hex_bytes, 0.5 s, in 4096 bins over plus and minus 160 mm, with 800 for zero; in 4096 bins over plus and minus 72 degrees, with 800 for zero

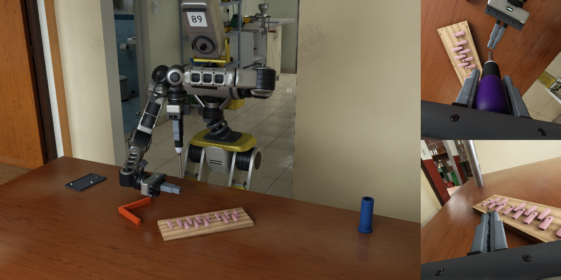R -133 741 1588, 92 9 -38, -38 0 -93, 2. L -120 530 1585, 0 100 0, 19 0 98, 34. Base. Camera 829, -1 33 94, 100 2 0

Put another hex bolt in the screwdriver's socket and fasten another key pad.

8067D37F281182C803F7782A8327FD800800800C83800800800
